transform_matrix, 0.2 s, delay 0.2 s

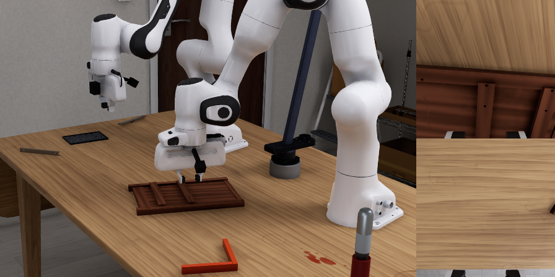R 470 -329 220, 0 0 -100, 0 100 0, 34. L 403 54 88, 0 1 -100, 96 -28 0, 34. Camera 1359 1529 774, -54 -78 -31, -83 56 2
right matrix: -1.000 0.002 0.003 0.470 0.002 1.000 0.002 -0.329 -0.003 0.002 -1.000 0.220; gripper: 0.034
left matrix: 0.276 0.961 0.001 0.403 0.961 -0.276 0.006 0.054 0.006 -0.001 -1.000 0.088; gripper: 0.034

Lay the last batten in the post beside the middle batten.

right matrix: -1.000 0.002 0.003 0.470 0.002 1.000 0.001 -0.329 -0.003 0.001 -1.000 0.220
left matrix: 0.174 0.985 0.004 0.433 0.985 -0.174 0.006 0.142 0.007 0.003 -1.000 0.112
